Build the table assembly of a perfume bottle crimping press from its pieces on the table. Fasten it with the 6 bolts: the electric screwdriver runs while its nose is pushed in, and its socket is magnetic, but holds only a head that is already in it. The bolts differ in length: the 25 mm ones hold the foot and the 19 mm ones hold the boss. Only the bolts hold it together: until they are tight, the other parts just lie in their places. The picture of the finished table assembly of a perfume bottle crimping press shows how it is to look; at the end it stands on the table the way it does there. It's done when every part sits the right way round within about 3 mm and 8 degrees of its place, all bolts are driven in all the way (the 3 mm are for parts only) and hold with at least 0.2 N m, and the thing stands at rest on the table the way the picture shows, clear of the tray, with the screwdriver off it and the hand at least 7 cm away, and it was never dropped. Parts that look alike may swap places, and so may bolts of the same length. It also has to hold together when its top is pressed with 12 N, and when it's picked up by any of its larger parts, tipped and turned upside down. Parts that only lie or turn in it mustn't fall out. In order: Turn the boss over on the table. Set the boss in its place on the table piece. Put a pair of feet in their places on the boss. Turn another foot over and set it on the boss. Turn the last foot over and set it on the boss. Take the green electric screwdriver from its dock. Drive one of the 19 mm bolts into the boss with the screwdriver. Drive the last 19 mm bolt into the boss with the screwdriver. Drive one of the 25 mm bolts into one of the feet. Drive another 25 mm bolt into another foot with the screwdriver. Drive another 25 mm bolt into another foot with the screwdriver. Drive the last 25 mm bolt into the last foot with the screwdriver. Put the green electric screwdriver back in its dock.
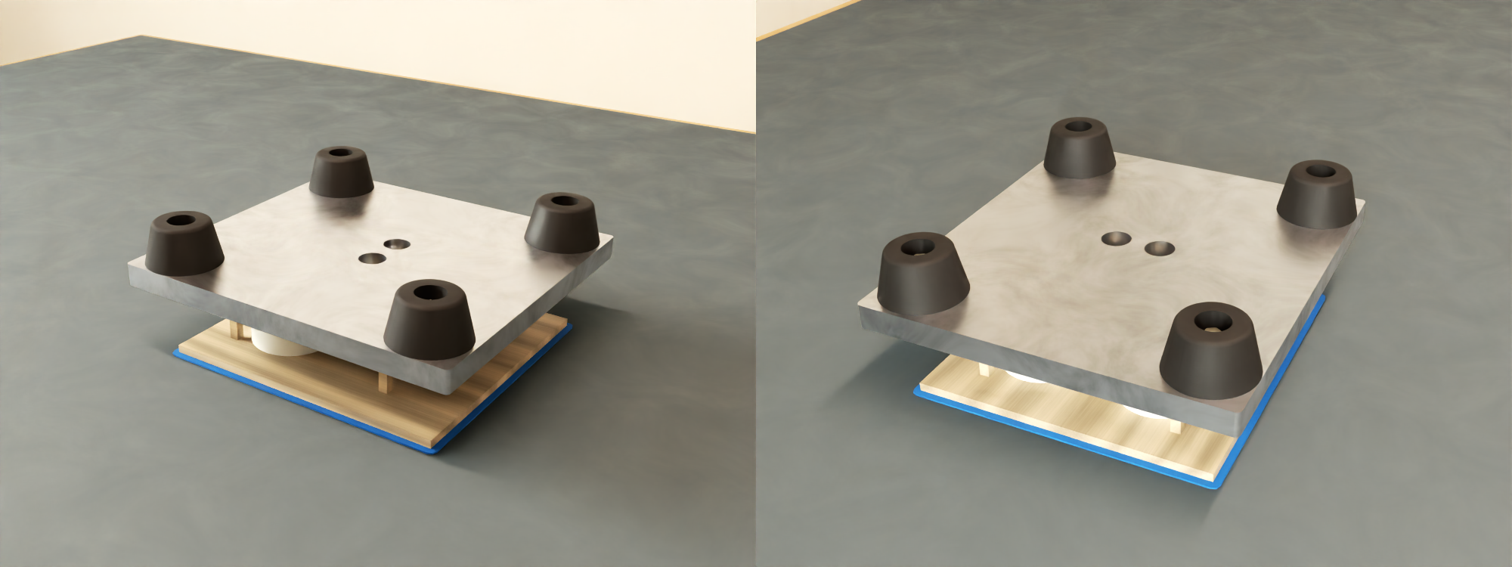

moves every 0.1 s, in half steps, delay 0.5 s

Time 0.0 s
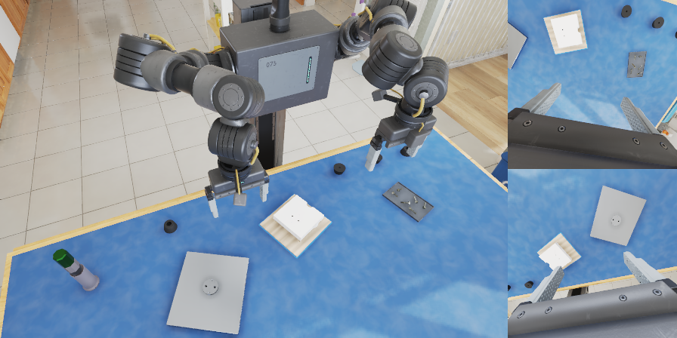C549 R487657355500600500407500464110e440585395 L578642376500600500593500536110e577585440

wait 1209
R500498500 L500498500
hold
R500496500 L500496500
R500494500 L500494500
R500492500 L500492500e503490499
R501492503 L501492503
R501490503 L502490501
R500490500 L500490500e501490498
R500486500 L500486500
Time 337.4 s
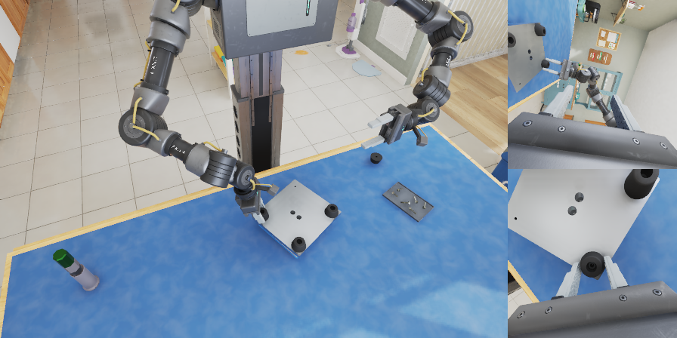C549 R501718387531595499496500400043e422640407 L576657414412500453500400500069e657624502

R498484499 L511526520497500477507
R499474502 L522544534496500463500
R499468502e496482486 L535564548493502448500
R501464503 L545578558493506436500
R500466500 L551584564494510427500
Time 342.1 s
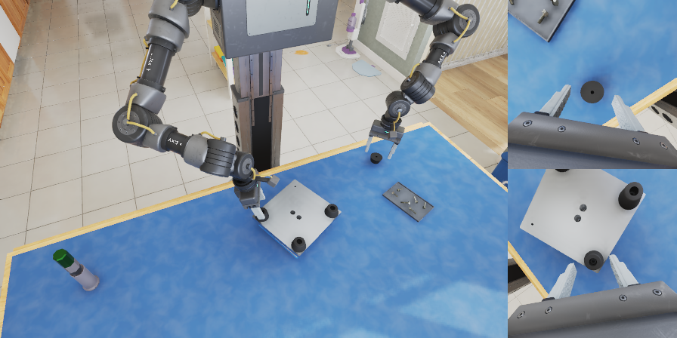C549 R501708387531595499496500400062e421635403 L615726461492599485411500545076e660619505

L500502500
hold
hold
hold
hold
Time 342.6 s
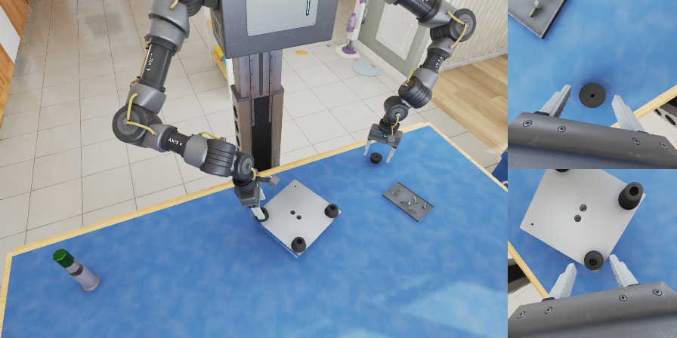C549 R501708387531595499496500400062e421635403 L615730461492599485411500546076e658622504

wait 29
L500500500500500500460
L500500500500500500460
L500500500500500500460
L500500500500500500460
L500500500500500500460
L500500500500500500460
L500500500500500500490
L500500500500500500490
L500500500500500500490
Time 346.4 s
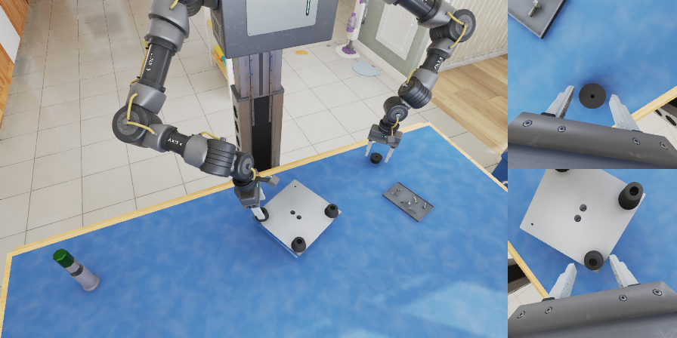C549 R501708387531595499496500400062e421635403 L615731461492599485411500545051e658622504

R503496502500500496500 L500496500
R507488504502498489510 L500488500
R514474508505494475500 L498476499
R523458511510490459500 L495462497499498502500
R533444515513488445500 L487450490497496505500
R538430515515486435500 L477442480495492513500
R539418516514484427500 L461438468493488524500
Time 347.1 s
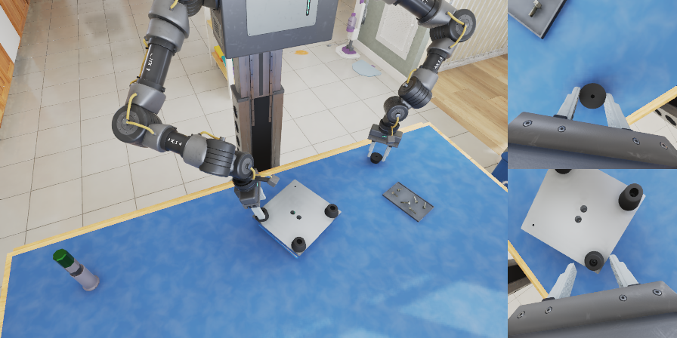C549 R502707388534594499497501400062e420636404 L615730461492599485411500545044e659621504

R538412515515484423500 L445436455490482533500
R537410517512488424500 L435436448489478540500e507482500
R537408517513488422500 L427438442488476544500
R536410518513490422500 L425436438491476548500
R531412518513490422500 L423434437493476549500
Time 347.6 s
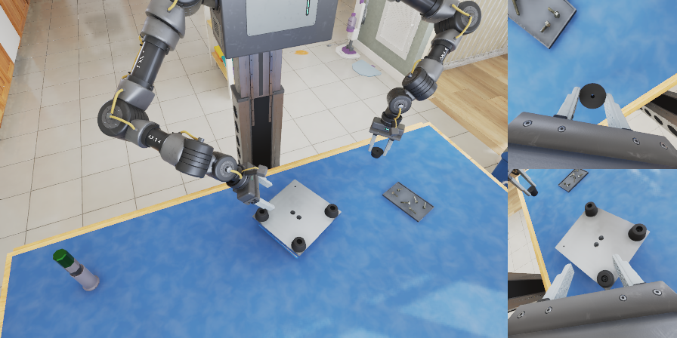C549 R510692391572568514510509401072e407636412 L611717457484597481409493541044e661616506

R526418515512492428500 L422432439493478549500
R520426509509494436500 L423432441494480550500
R515442506508496449500 L426430441496482551500
R510458506507498465500 L428428437498484552500
R505476503503500479500 L426430436499484553500
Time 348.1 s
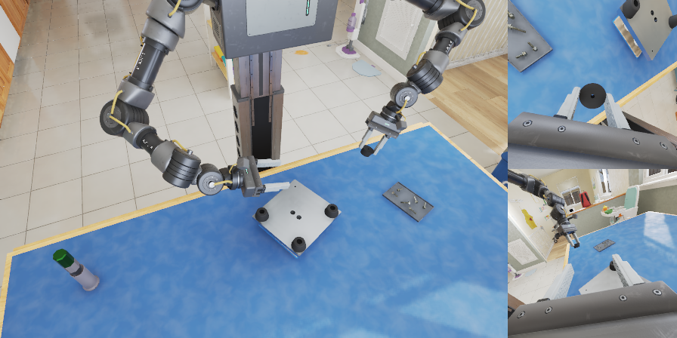C549 R519670395596508527526506404072e407644420 L592701442455583468411461523044e662614505

R502490501 L425432438502486552500
L424432440502488552500e478536466
L427434442502490552500
L429434443504494553500
L430432441506496554500
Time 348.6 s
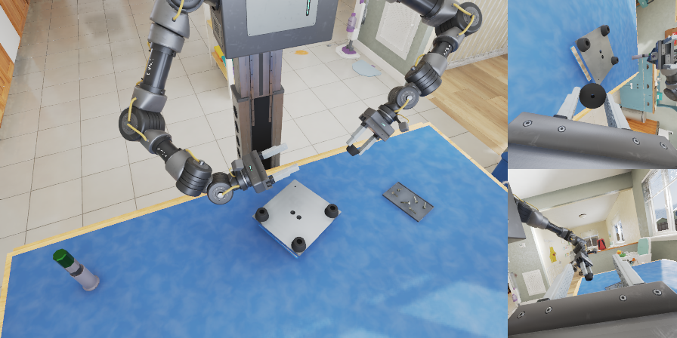C549 R523657397591470529530500405072e415651423 L573683427430557457434426511044e659619501

R503500502 L437436445504498549500
R510498503 L445446455505498542500
R521500508 L459460467504498533500
R535502511 L474472478503500523500
R543502513 L485484489500500512500
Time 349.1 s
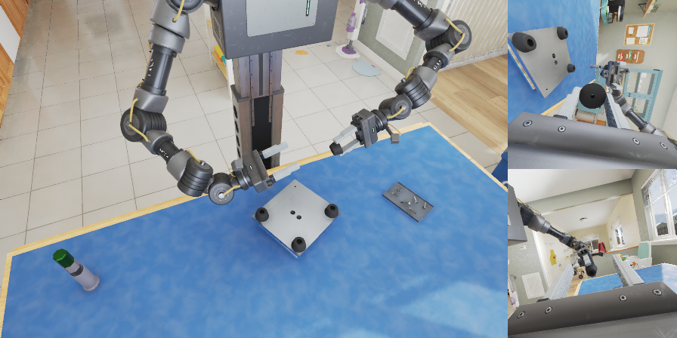C549 R523657397591469529530500405072e415651423 L554666412414522453474404503044e652630492

R546498513
R540498514 L500498500499500502500
R528498512
R514500508
hold
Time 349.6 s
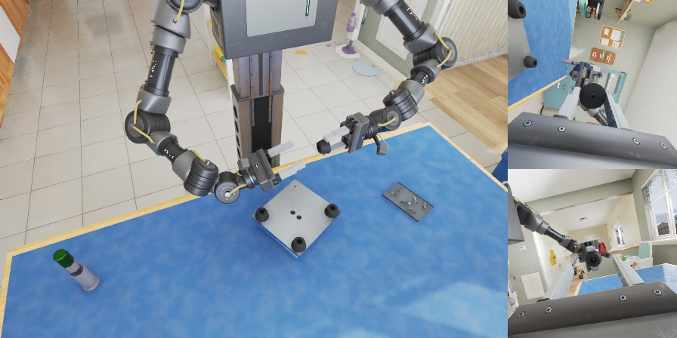C549 R529657399591469529530500405072e419653423 L544657404412501453499400500044e644638486

hold
R500500500
hold
hold
hold
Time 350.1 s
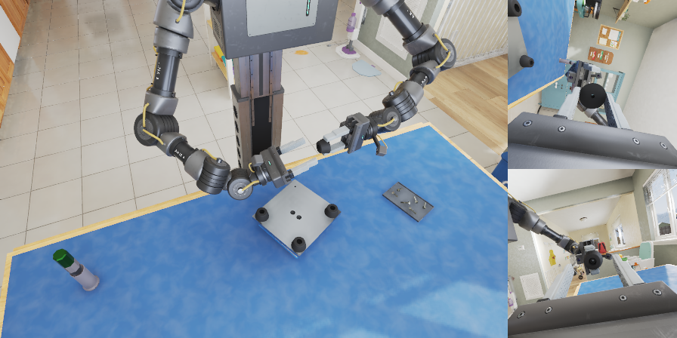C549 R535657401591469529530500405072e424655423 L544657404412500453500400500044e644638486

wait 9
R504500500
R510500503
R518500506
R526500511501498498500
R531500514
R535500516
R530500513
R523500509
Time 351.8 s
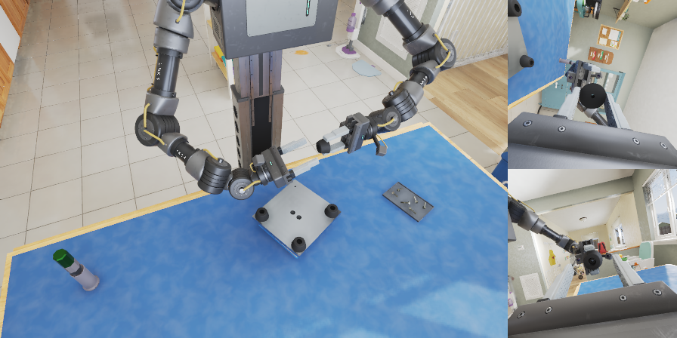C549 R537657401591469529530500405072e425656423 L544657404412500453500400500044e644638486

R513500505
R508498502
hold
hold
R500500500500500500460
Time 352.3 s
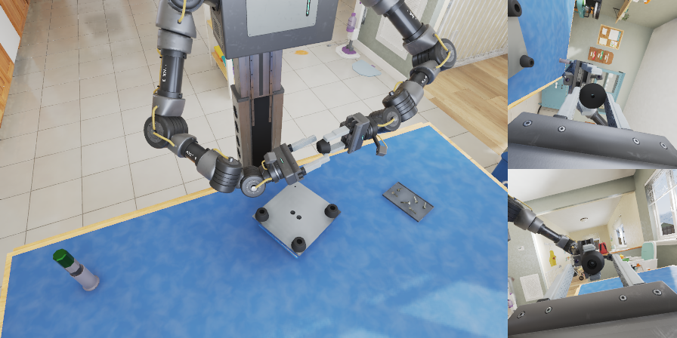C549 R545657404590468529531500405072e431657423 L544657404412500453500400500044e644638486

R500500500500500500460
R500500500500500500460
R500500500500500500460
R500500500500500500460
R500500500500500500490
R500500500500500500490
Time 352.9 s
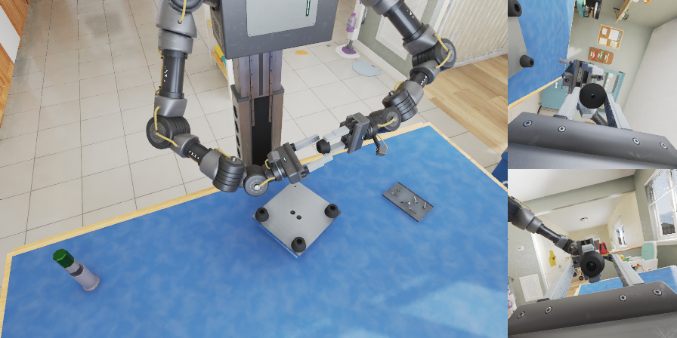C549 R546657405590468529531500405064e432658423 L544657404412500453500400500044e644638486

R500500500500500500490
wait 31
L500500500500500500526
hold
hold
hold
R497500501 L502500501
R494500499 L510500503
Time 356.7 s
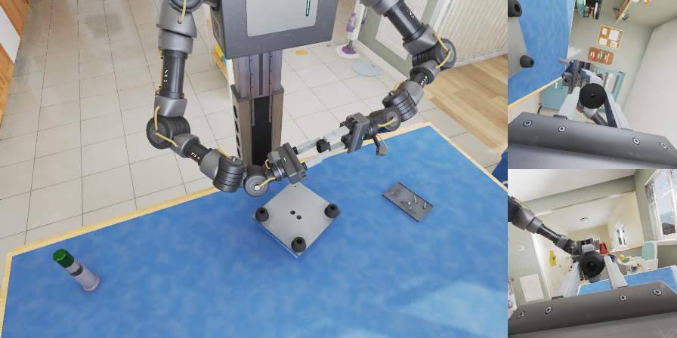C549 R546657405590468530531500405042e432658423 L544657404412500453500400500044e644638486

R491502499501500503500 L523500509
R487512502497502512500 L544502516
R484528504495502525500 L566502522
R485548510494504543500 L586500531
R488564516492504558500 L596500535
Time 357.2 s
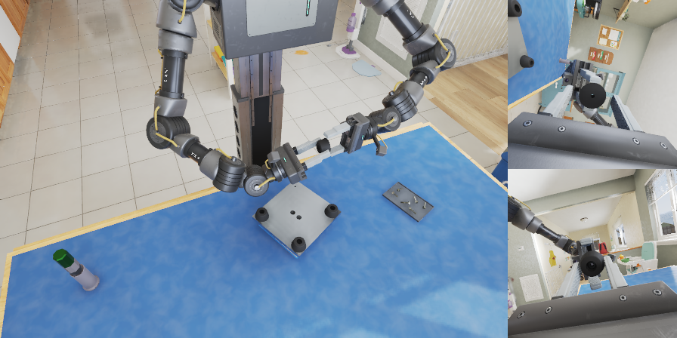C549 R545657405590468529531500405042e431658423 L545657404412500453500400500070e644638487

R487576522488506569500e457472482 L590500532e537456547
R484584523487508574500 L577502526
R482588527488510576500 L554500518
R480588526488512576500 L532500512
R480586523485514577500 L516498505
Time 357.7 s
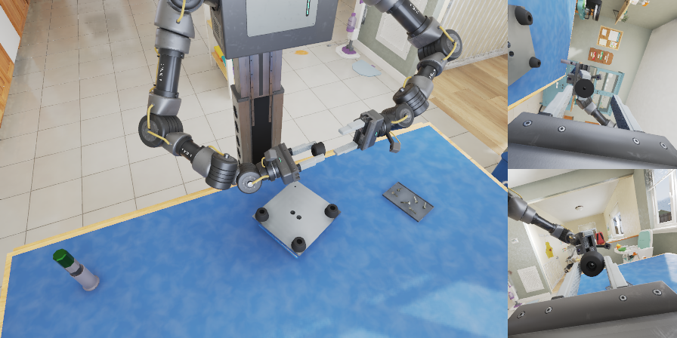C549 R542666406596496528528505404042e423655423 L563657410412501453500400500070e652631497

R477586519485514577500 L506500501
R476580518484514576500
R473576519483514573500
R475572515485514561500
R480570511489512547500e589488478
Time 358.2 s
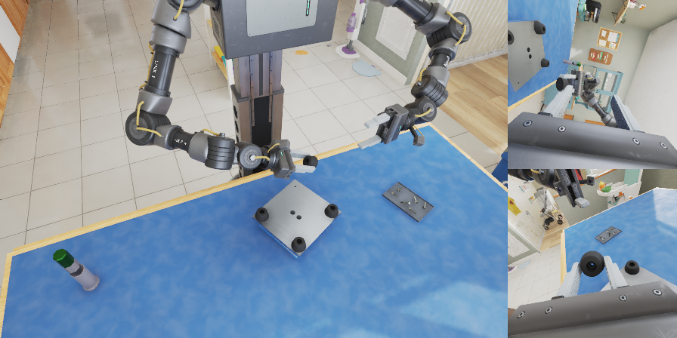C549 R538686412583552518515510402042e423650417 L575657415412500453500400500070e657625503

R486564508492508530500e558488483
R491552504495504516500
R495538501499500506500
R496524500
R498510499500500500500
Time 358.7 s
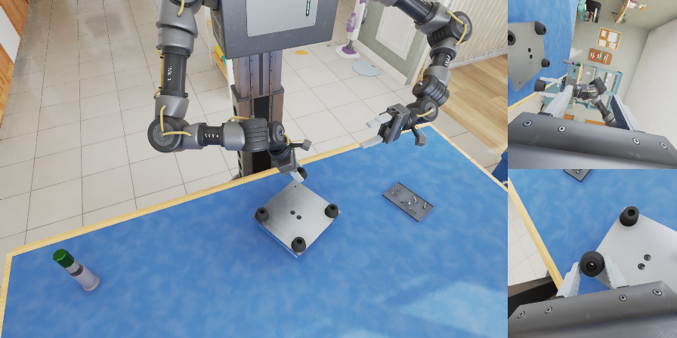C549 R532705417541591502498503400042e445648408 L576657414412500453500400500070e657625503

hold
hold
hold
hold
hold
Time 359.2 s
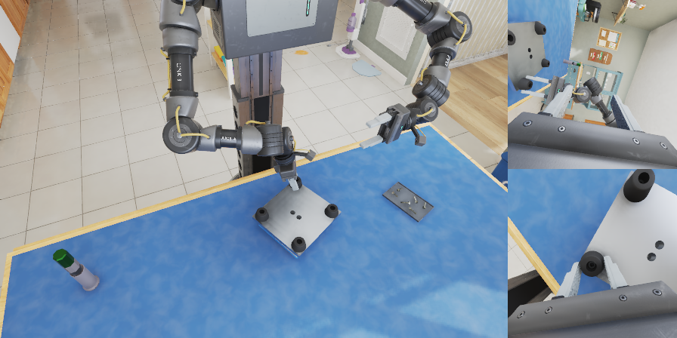C549 R530716418531595499496500400042e448648408 L575657414412500453500400500070e657625503

hold
hold
hold
hold
R500500500
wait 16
R499502502
R499504502
R497508501
R498508499
R501508498
R501506498
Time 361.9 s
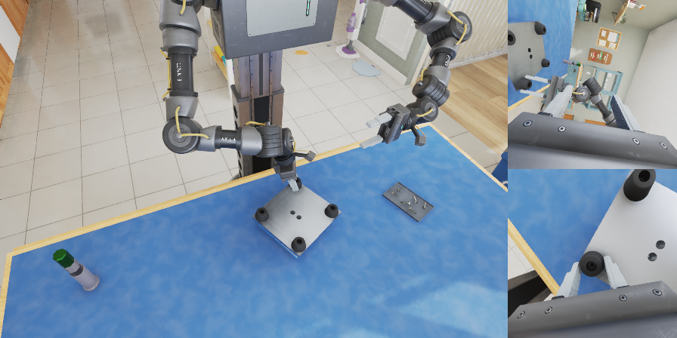C549 R530716418531595499496500400042e448648408 L575657414412500453500400500070e657625503

R502504501
hold
hold
hold
hold
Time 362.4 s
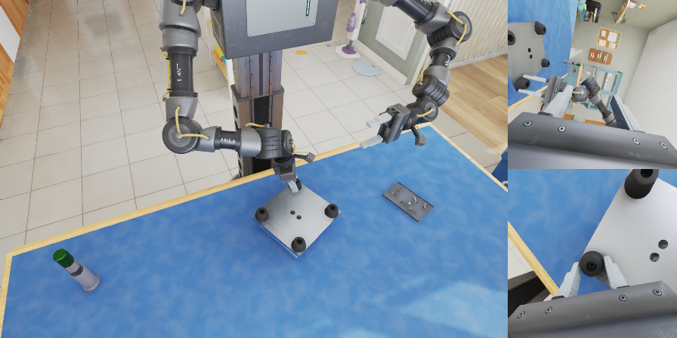C549 R531718417531595499496500400042e447649409 L575657414412500453500400500070e657625503

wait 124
R500500500500500500520
hold
hold
hold
hold
hold
R500496500 L502504501499500497500
R498490499 L508510502497500489500
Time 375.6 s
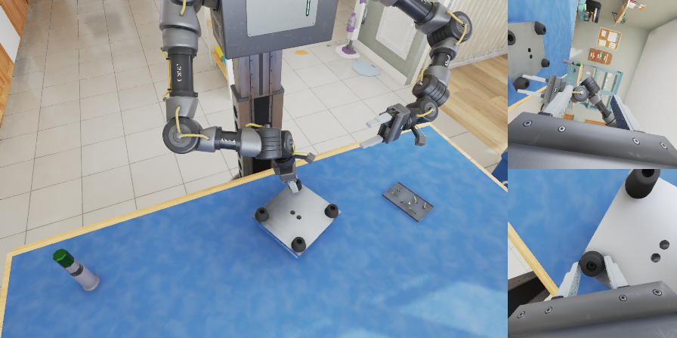C549 R531718418531595499496500400058e447649409 L575657414412500453500400500070e657625503

R498480499 L520524502493502475460
R494468499 L533542503489506459460
R485458494500504500508e496474475 L545560505484510444460
R466456483499508502500e481454457 L559576506480514431460
R443460474499512502500e460440449 L565584508480518423463
R422466467501514503500 L568584510482524420500
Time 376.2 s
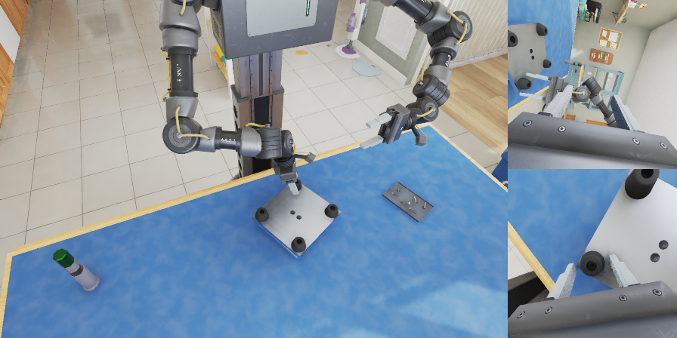C549 R531717417531595499496500400062e447648408 L577658415412504453495400501070e658623503

R407472460501518503500e415458479 L570584511483532421500
R402478457499520502500 L573582510487538423500
R401480456500520500500 L573582510490542425500
R402482457500520500500 L570582511494546427500
R402480457499520502500 L571582513499550430500
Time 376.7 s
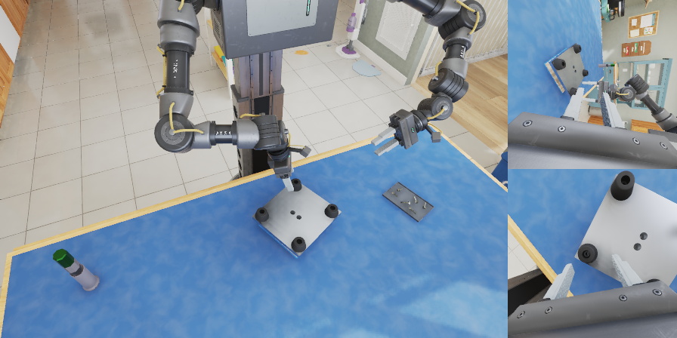C549 R522707414530595496490499401070e440638400 L590676416420543459446419521018e662612498

R398478457499520502500 L574578515504554433500
R393478457500520500500 L575576518508556435500
R396480456498520499500 L573574517512556440500
R399482455498520499500 L563574516514550448500
R403482453498520499500 L547572511513538461500e459520435
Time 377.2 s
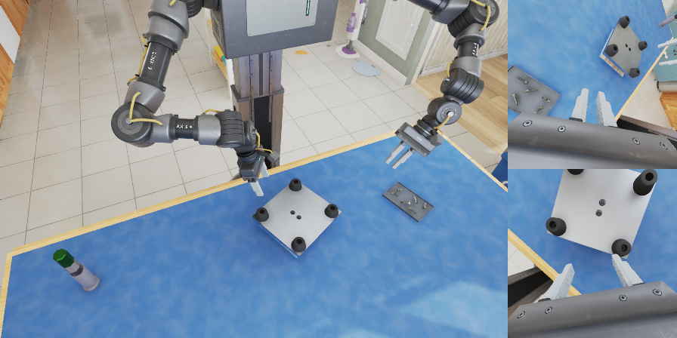C549 R495700403528595490471498404070e415629401 L610699419454586477422473557017e660607485

R404482454498520499500 L529568510511526474500
R403478455498520499500 L517560507506514485500
R402476454498520499500 L508548507
R401478456498520499500 L501534505
R401480456497520498500 L499520502498500499500
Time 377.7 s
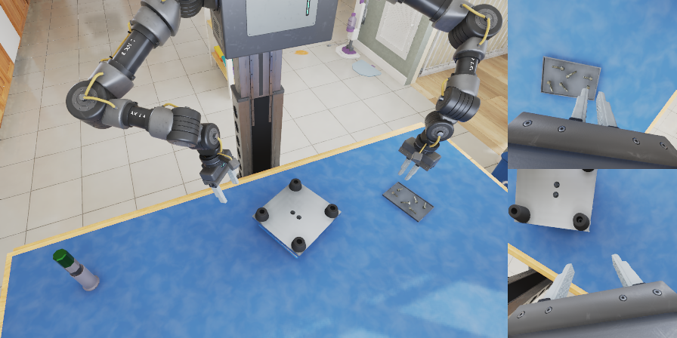C549 R471696393526595485456498410070e391617410 L627716422491600496446498584017e652609468

R401480452497520498500
R399480451497520498500
R402480454498520499500
R402478457498520499500
R402480457497520498500
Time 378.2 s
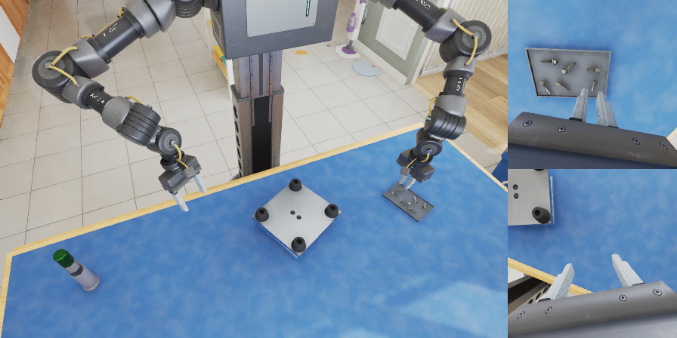C549 R446690382524595479441497419070e375604422 L630728423500600500454500589017e647615464

R403480455498520496500
R405478456498520496500
R404474458497520498500
R405474461497520498500
R403474460496520495500
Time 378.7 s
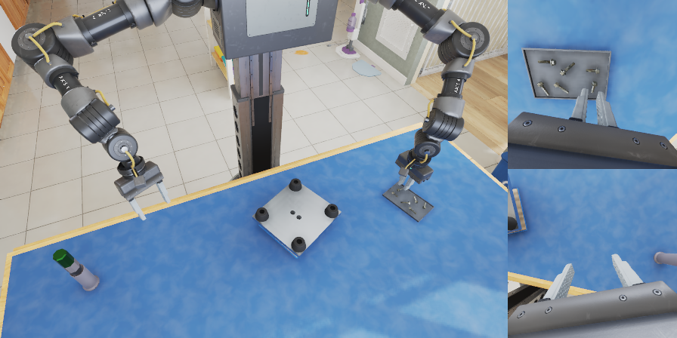C549 R420685370521594473428496431070e367592431 L630729424500600500454500589017e647616464

R403476455496520495500
R402480454498520496500
R405482456498520496500
R416492461497516498500
R435506460497514498500
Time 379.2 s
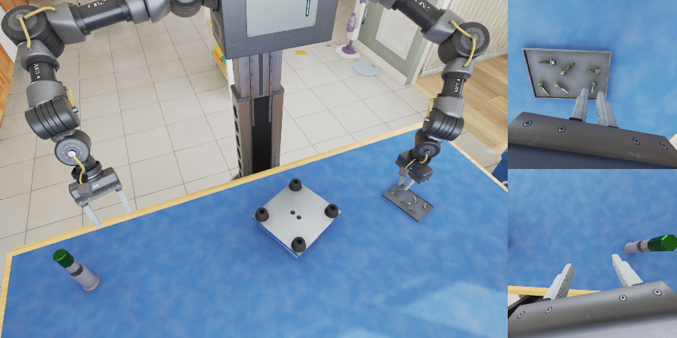C549 R396679360519593467417497445070e364586435 L630729424500600500454500589017e647616464

R459522463498510499500
R480534470
R495536476
R502530485500502500500e514516480
R502520492
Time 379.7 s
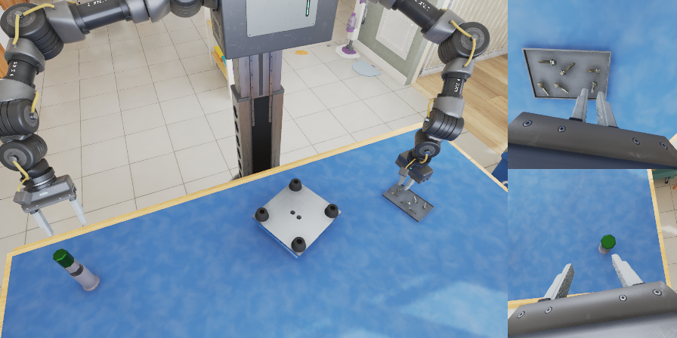C549 R372675350516591462409499459070e365588433 L630729424500600500454500589017e647616464

hold
R502502501
hold
hold
hold
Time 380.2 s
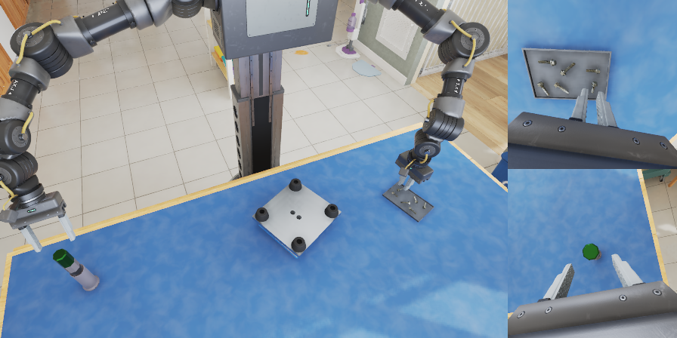C549 R368683343516591461407500462070e370595426 L630729423500600500454500589017e647616464

hold
hold
hold
hold
hold
hold
